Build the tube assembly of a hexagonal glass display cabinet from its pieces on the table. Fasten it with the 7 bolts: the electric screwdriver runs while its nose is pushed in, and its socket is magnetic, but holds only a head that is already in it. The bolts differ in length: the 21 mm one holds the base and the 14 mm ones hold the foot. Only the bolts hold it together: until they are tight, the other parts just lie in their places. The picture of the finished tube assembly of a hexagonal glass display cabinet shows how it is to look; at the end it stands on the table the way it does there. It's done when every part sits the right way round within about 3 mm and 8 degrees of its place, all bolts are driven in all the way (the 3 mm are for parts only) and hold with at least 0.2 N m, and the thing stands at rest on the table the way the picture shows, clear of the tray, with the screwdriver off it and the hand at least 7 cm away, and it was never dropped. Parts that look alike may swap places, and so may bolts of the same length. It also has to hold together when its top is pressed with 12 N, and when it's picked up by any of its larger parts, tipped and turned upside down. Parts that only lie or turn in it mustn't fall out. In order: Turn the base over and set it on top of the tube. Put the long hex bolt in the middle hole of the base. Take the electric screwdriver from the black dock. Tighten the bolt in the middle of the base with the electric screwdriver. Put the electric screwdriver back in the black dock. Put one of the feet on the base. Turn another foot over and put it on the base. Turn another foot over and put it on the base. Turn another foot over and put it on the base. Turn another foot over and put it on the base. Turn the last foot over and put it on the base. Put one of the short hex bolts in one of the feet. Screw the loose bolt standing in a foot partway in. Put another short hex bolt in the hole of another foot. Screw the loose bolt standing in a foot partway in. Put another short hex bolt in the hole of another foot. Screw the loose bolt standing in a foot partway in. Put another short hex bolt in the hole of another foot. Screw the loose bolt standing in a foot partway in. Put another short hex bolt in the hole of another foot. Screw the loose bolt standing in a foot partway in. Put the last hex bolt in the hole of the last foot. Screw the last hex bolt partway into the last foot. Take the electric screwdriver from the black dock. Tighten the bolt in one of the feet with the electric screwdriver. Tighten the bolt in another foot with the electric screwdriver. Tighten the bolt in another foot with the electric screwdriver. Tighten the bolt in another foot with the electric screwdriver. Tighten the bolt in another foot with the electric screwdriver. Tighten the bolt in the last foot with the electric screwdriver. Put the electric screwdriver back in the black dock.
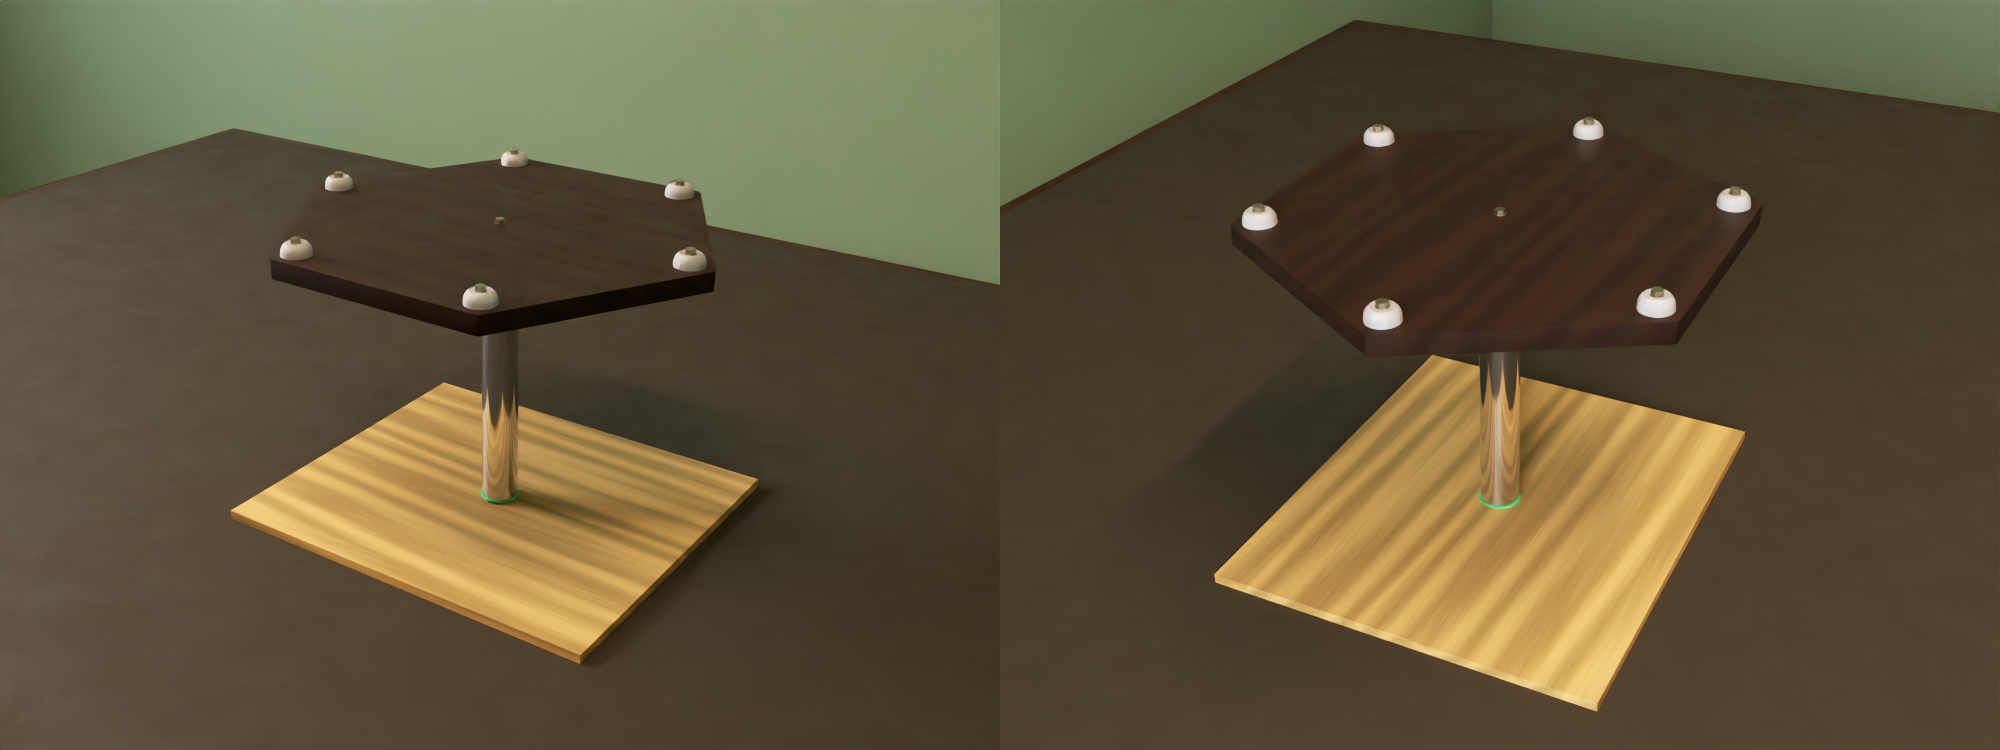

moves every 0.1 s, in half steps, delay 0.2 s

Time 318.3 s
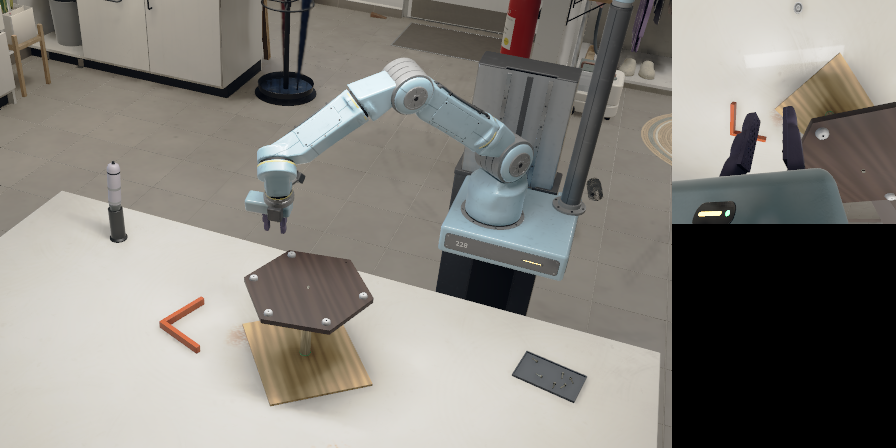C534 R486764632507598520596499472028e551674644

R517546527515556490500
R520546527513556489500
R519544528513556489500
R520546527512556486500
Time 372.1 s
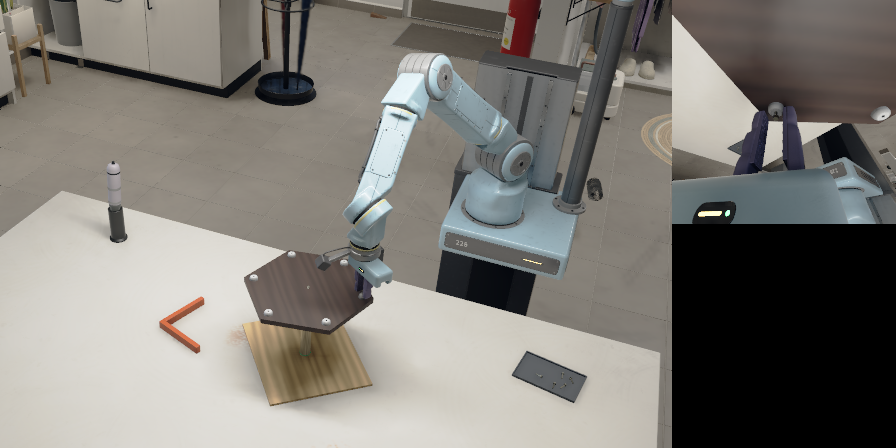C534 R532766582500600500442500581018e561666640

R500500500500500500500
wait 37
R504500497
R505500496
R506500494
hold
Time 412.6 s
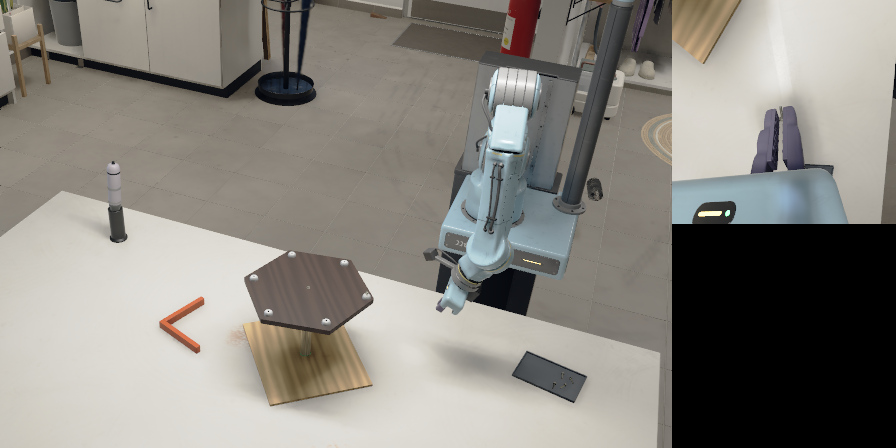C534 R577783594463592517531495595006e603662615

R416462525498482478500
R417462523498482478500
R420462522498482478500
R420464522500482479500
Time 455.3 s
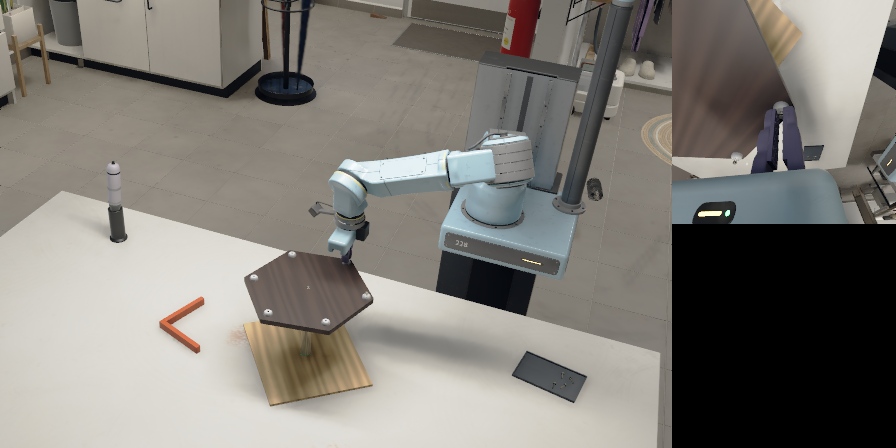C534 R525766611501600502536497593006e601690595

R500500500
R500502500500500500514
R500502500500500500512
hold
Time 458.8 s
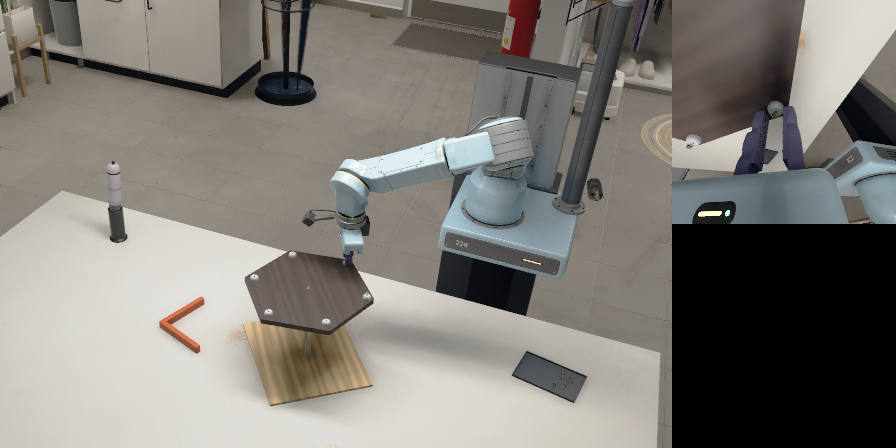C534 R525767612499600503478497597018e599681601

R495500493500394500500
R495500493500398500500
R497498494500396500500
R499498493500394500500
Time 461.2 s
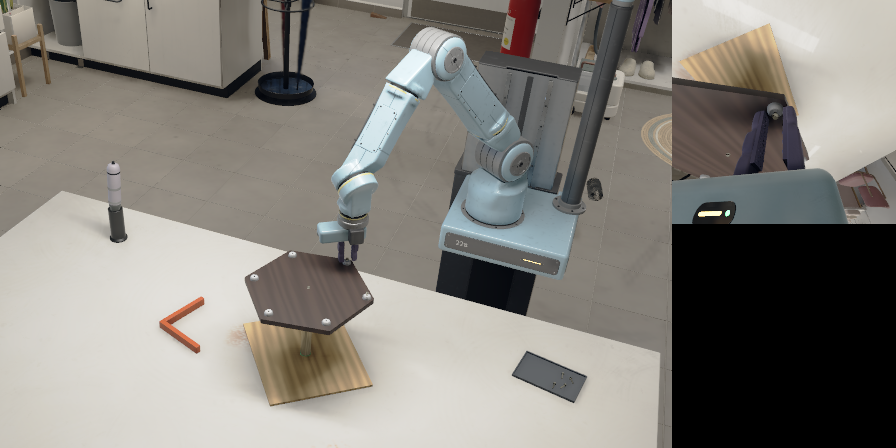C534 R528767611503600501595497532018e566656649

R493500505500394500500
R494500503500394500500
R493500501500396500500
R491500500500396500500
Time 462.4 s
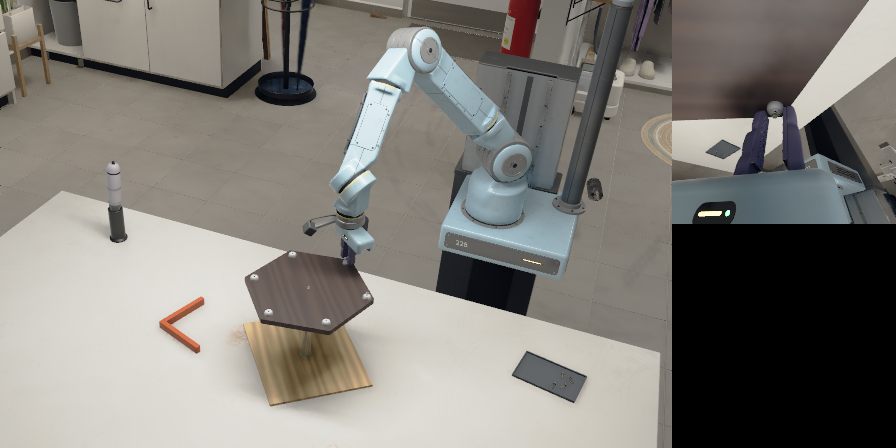C534 R524767612498600503449497586018e556660662

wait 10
R501500498
R500500496
R500500496
R501500494
R503498495
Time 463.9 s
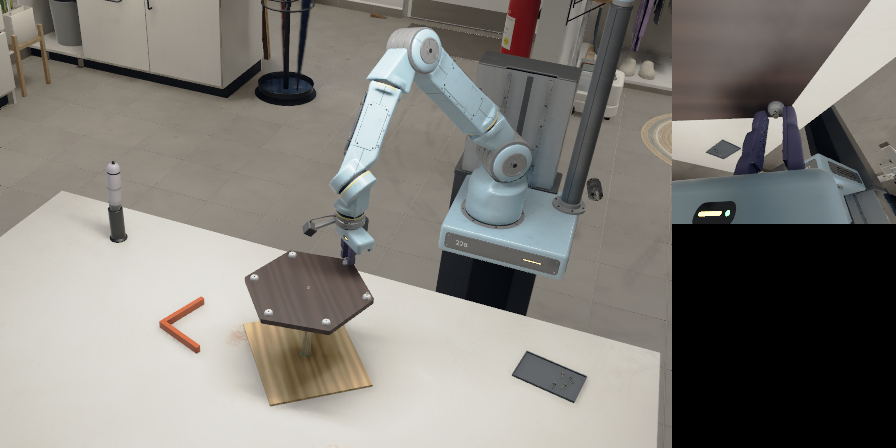C534 R524767612499600503449497586018e556660662

hold
R500500500
R500500500500500500482
hold
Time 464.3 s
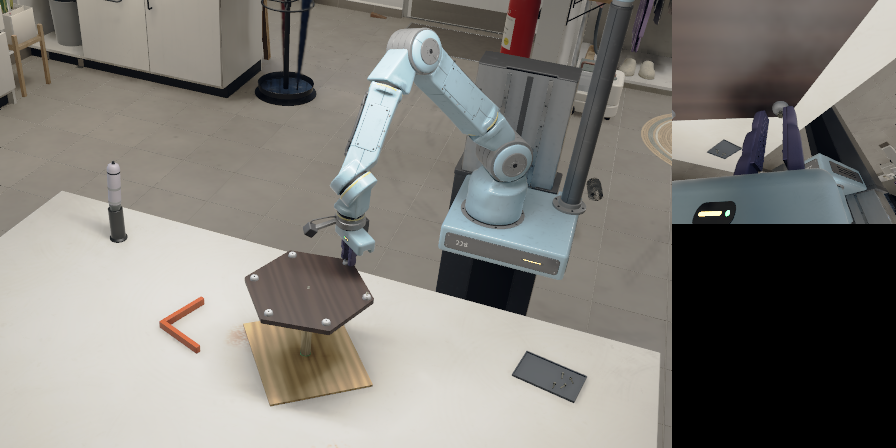C534 R525766611498600503449497586018e556660661

R500500500
hold
hold
hold
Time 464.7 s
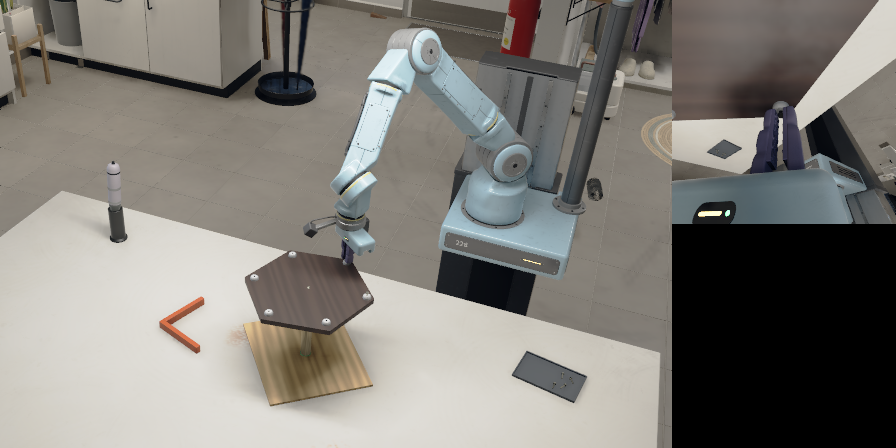C534 R525767610498600503449497586006e556660661

hold
hold
hold
hold
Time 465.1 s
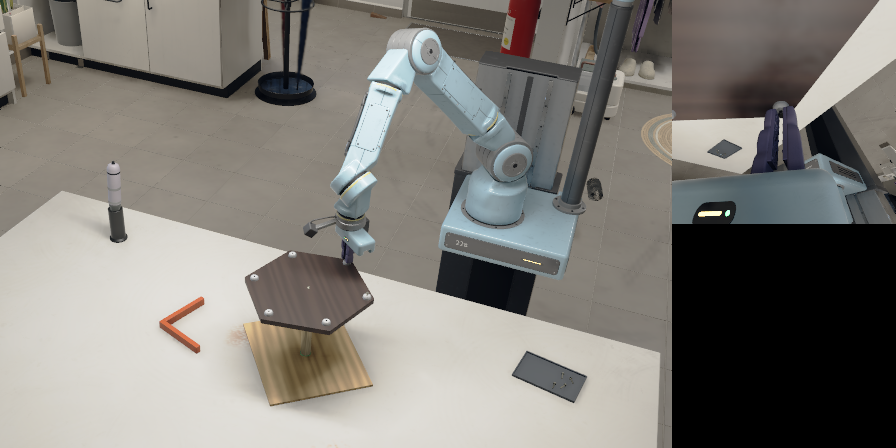C534 R525767610499600503449497586006e556660661

hold
hold
hold
hold
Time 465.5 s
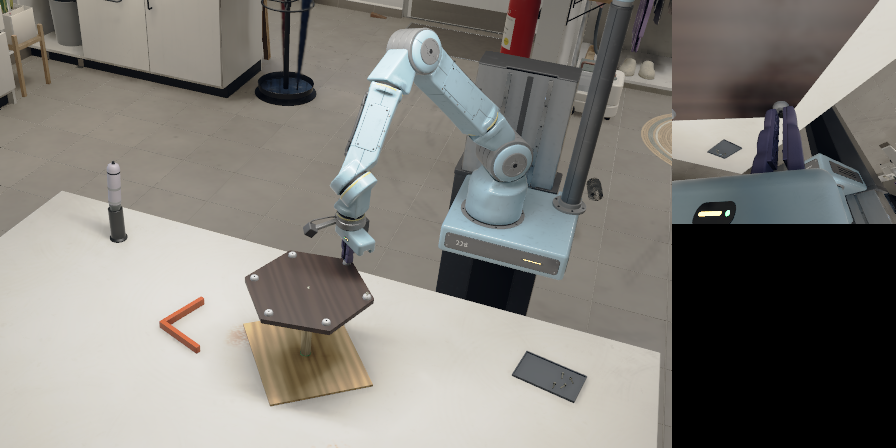C534 R525767610499600503449497586006e556660661

hold
hold
hold
hold
hold
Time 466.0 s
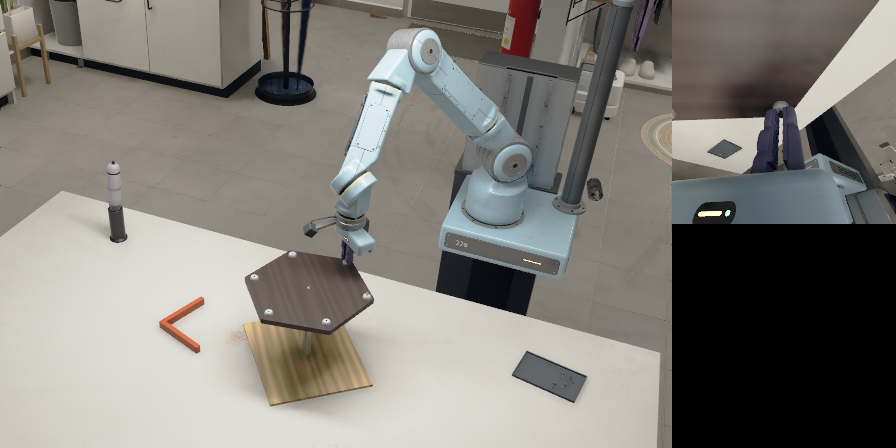C534 R525767610499600503449497586006e556660661

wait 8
R499502502500514500500
R500504500498536499500
R502504501500564500500
R502504501500588500500
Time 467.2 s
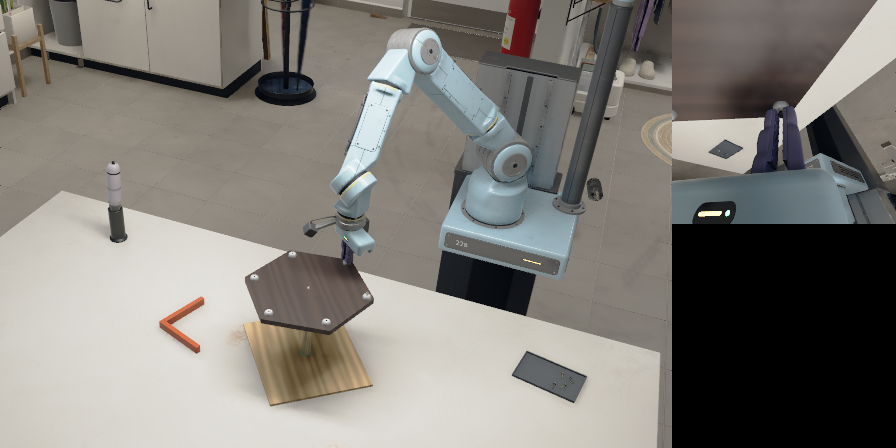C534 R525767611499600503452497588006e556660661

R503504499500602500500
R503504499500608500500
R503504499502608501500
R501504498502608501500
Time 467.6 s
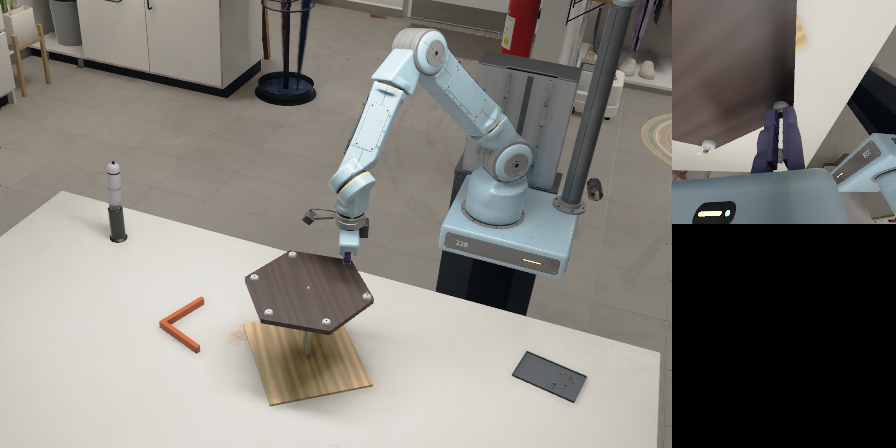C534 R525767611501600502510498599006e559659658

R502504496502608501500
R500504496502610501500
R500504496502608501500
R499504497499606502500
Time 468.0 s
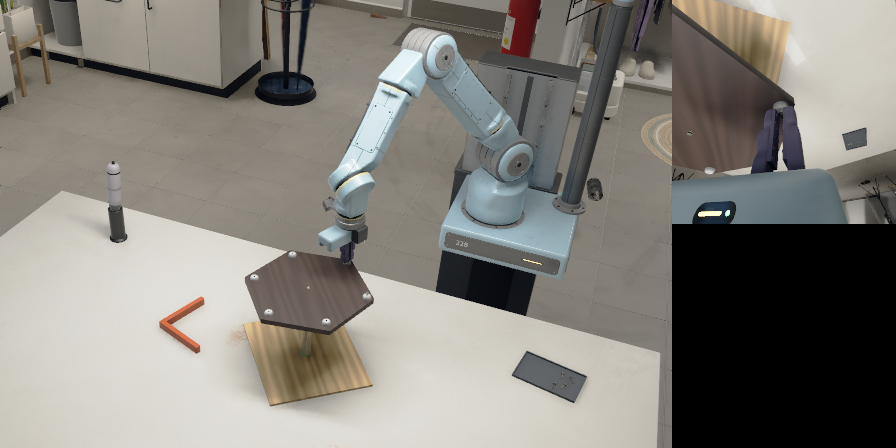C534 R526767611503600502579497561006e563657652

R499504497499608502500
R497504496500608500500
R497504496500610500500
R497504496502608501500
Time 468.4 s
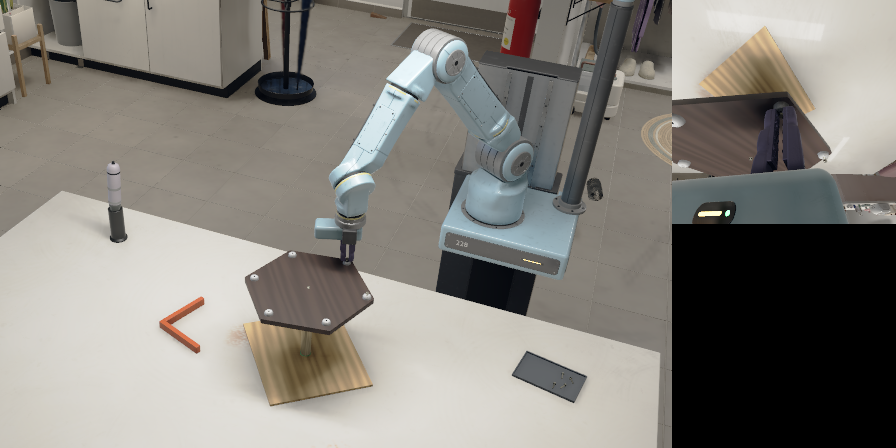C534 R526767610503600499599497486006e568657646

R496504498502608501500
R495504497500608500500
R495504497500608500500e529510459
R494504499500608500500
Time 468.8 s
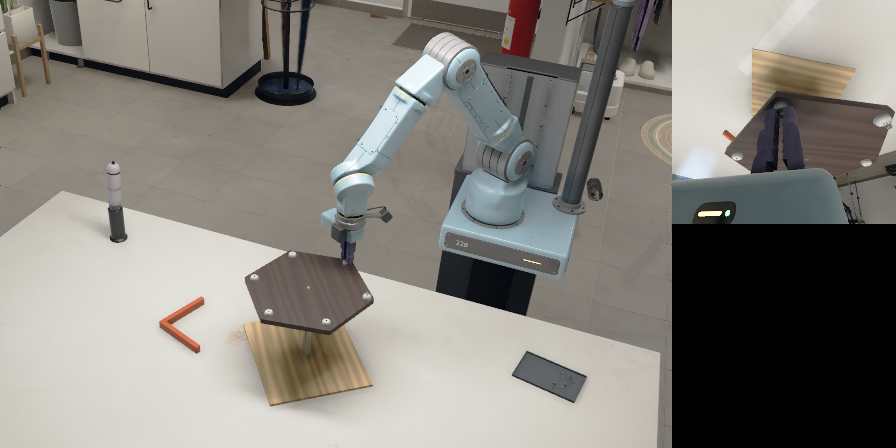C534 R526767610502600498558497419006e574657640

R494504499500608500500
R494504499500608500500
R496504500502606501500
R495504502502608501500
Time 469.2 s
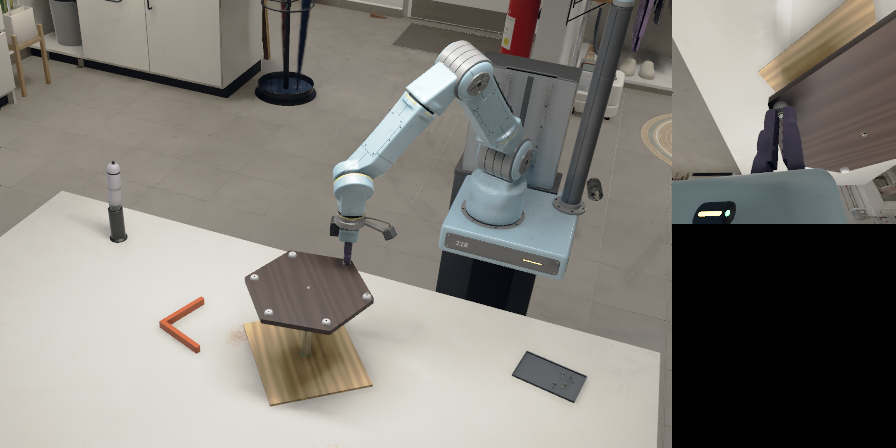C534 R525767609500600497481497402006e580658632

R495504502500610500500
R496504503499608502500
R496504503501608503500
R496504503502610501500
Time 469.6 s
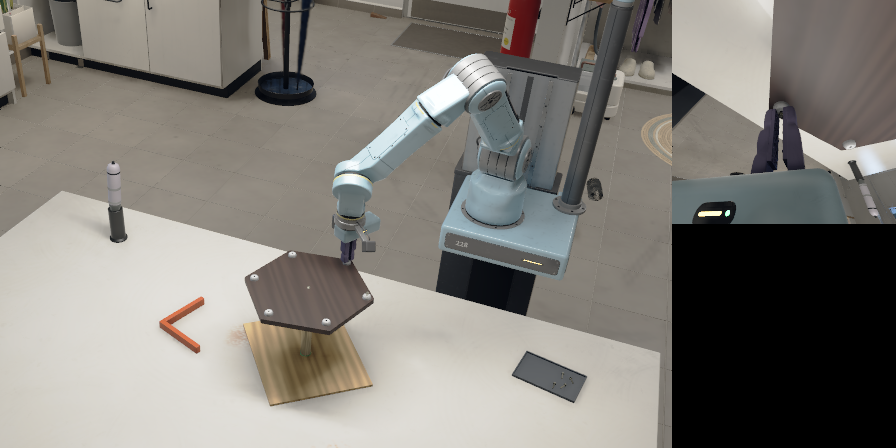C534 R525767609499600498416498445006e586662623

R496504503500608500500
R499504502499608502500
R499504502501610503500
R499504502502610501500
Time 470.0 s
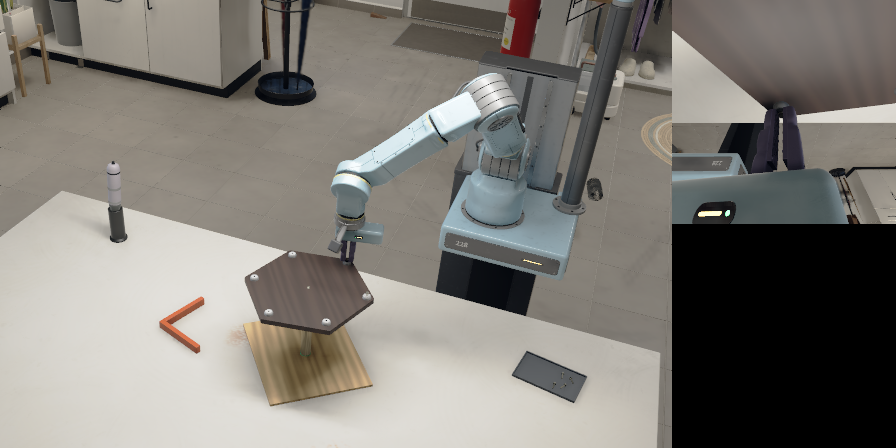C534 R525767610499600500402499522006e592668613

R499504502502606501500
R500504500501608503500
R500504500501608503500
R501504498499608502500
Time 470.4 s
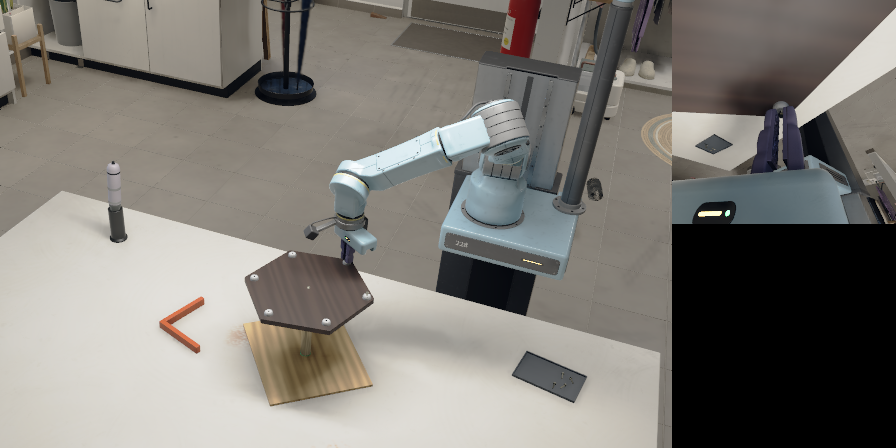C534 R525767611500600502448498586006e597678604

R501504498499592502500
R501504498501570503500e513546473
R499504497501544503500e510540478
R499504497499520502500
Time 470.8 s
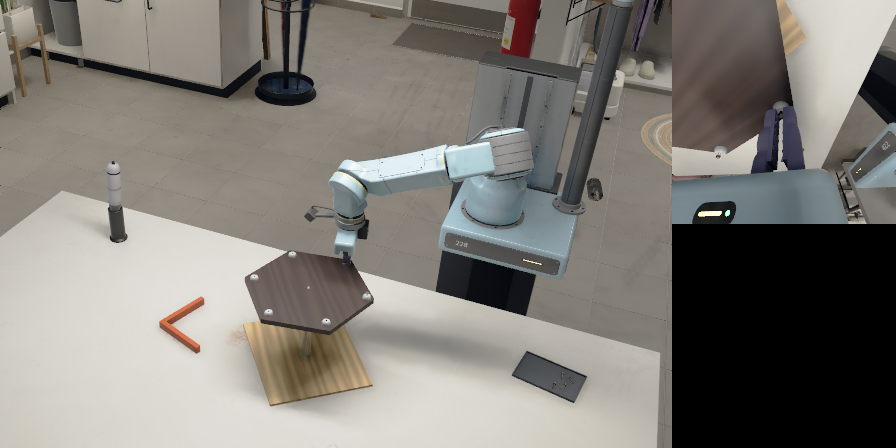C534 R525767611501600502522498598006e600688597

hold
R498504499500500500500
hold
hold
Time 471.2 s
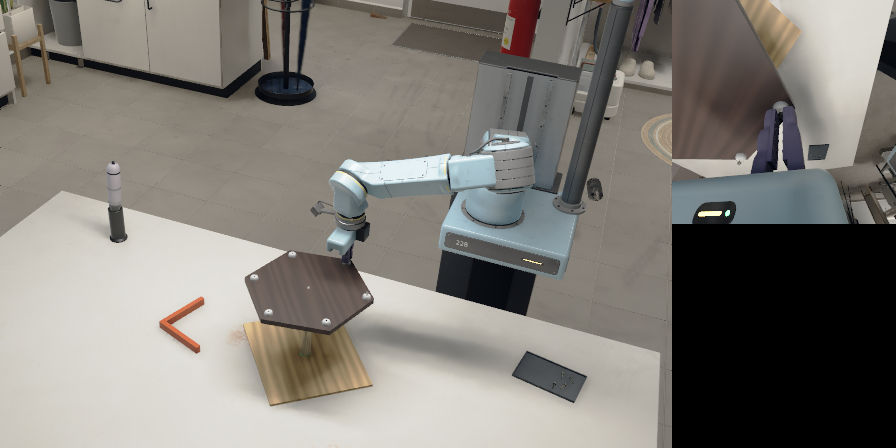C534 R525767611501600502541498591006e602693594

hold
hold
hold
hold
hold
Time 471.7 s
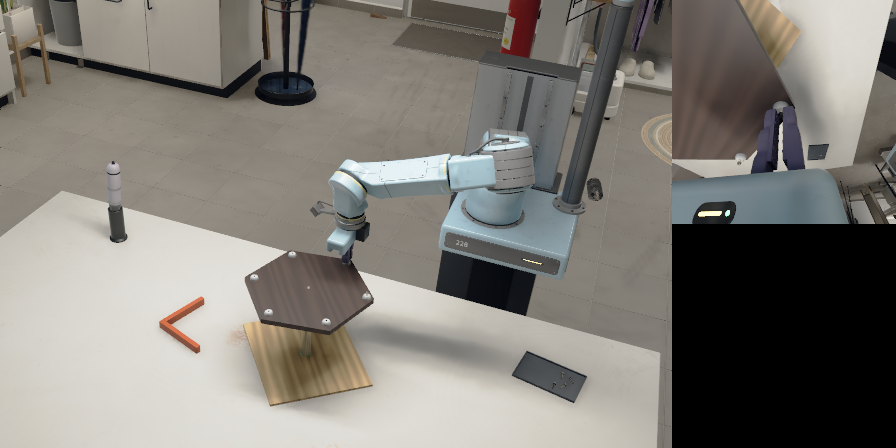C534 R525767611501600502541498591006e602693594

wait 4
R498502499
R498498499
R498496499
hold
R500496500
hold
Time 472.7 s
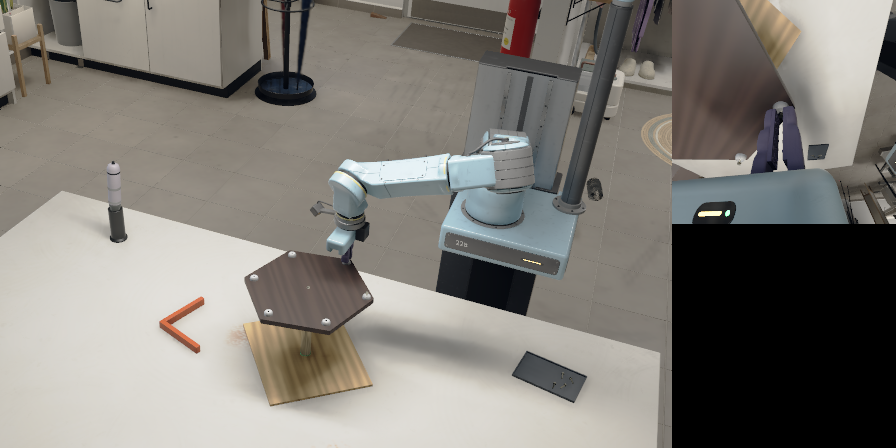C534 R525767611501600502541497591006e602692594

hold
hold
hold
hold
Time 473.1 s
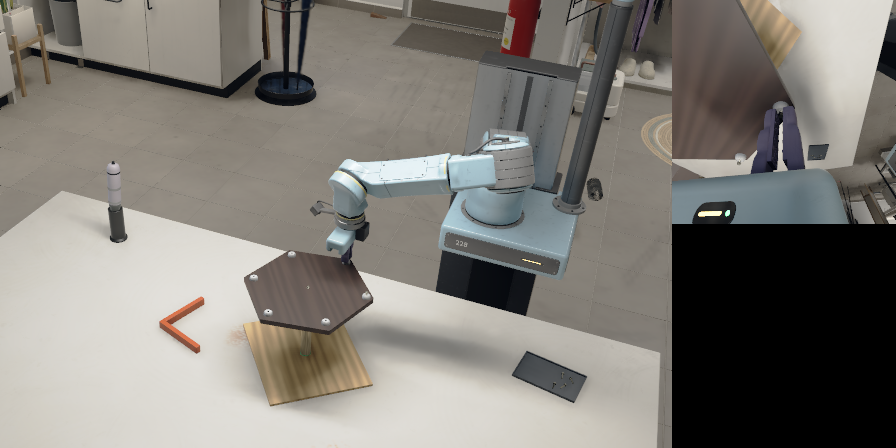C534 R525766611501600502541498591006e602692594

hold
hold
hold
hold
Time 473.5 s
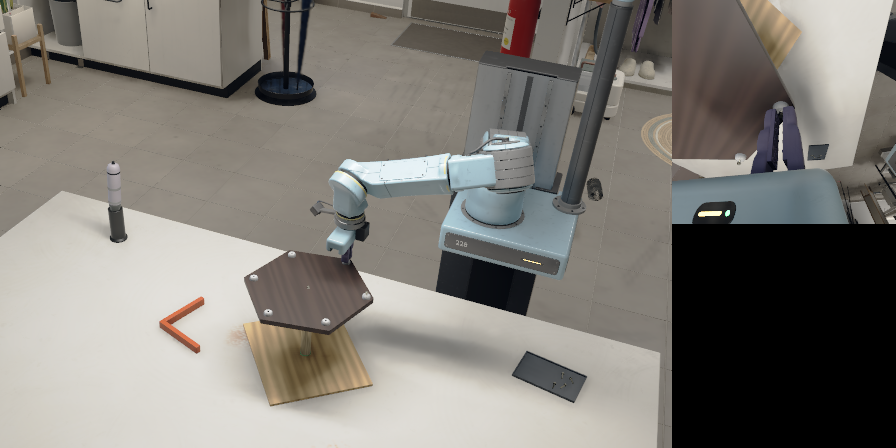C534 R525766611501600502541498591006e602692594

hold
hold
hold
hold
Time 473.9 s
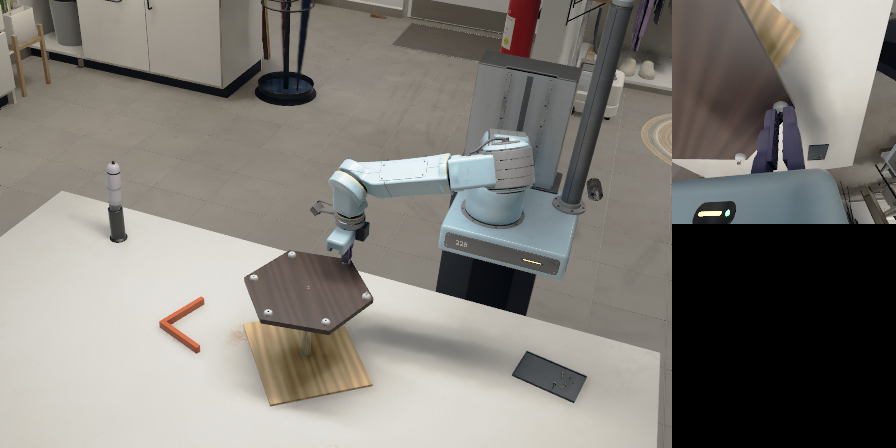C534 R525766611501600502541498591006e602692594

R500500500
R500502500500500500515
R500502500500500500512
hold
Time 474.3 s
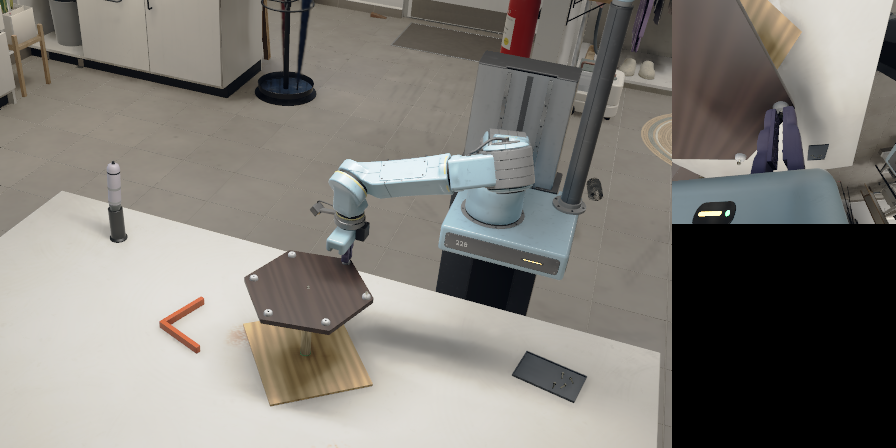C534 R525766611501600502541498591006e602692594

hold
hold
R501500503
R502498505
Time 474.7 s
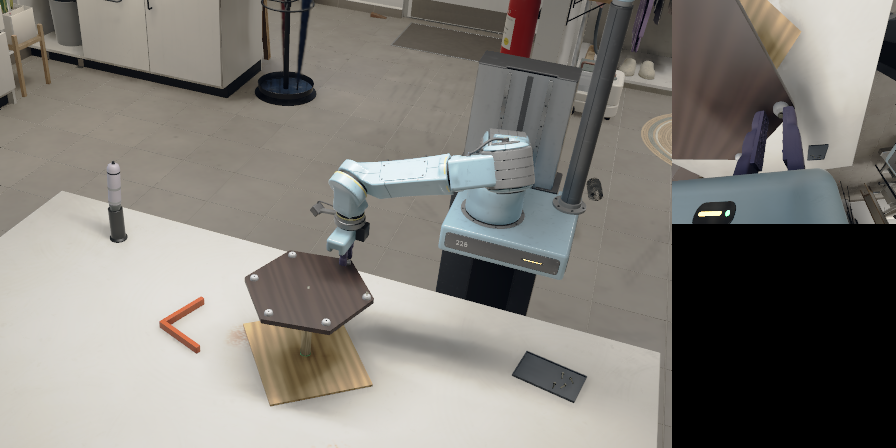C534 R525767611501600502541498591018e602693594

hold
hold
hold
R502500501
